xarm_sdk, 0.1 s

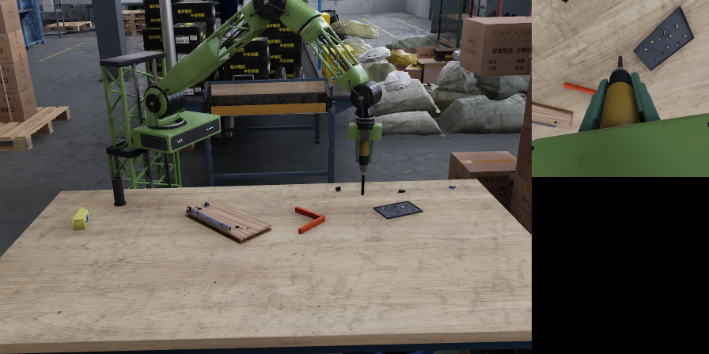R 967 23 181, 0 -1 -100, 93 38 0, 34. Base. Camera 1653 -1682 845, -51 78 -37, 85 53 -3
arm.set_servo_cartesian([967.1, 22.7, 180.7, -179.8, 0.6, 112.1])
arm.set_gripper_position(276)
base.move(0.0, 0.0, 0.0)

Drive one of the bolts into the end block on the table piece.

arm.set_servo_cartesian([967.0, 22.3, 181.5, -179.8, 0.5, 112.0])
arm.set_gripper_position(189)
base.move(-3.7, -2.8, 1.2)
